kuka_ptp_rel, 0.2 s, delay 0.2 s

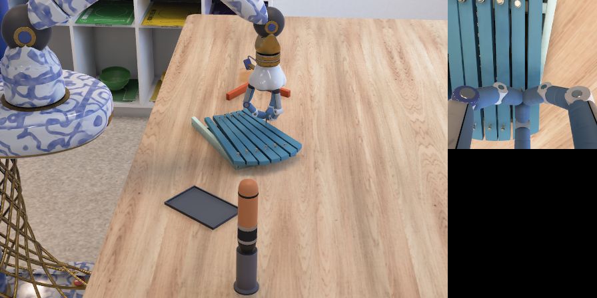R joints -13 53 -1 79 1 48 7, 605 121 67, 0 0 -100, 100 9 0, 0, tips 0 -8 133, 7 4 133, -7 4 132. Torso joints 529. Base. Camera 632 -1567 903, -7 87 -48, 100 8 0

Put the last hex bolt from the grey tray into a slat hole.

PTP_REL {A1 -2.21, A2 -4.41, A3 -0.78, A4 9.28, A5 0.76, A6 -5.27, A7 3.85}
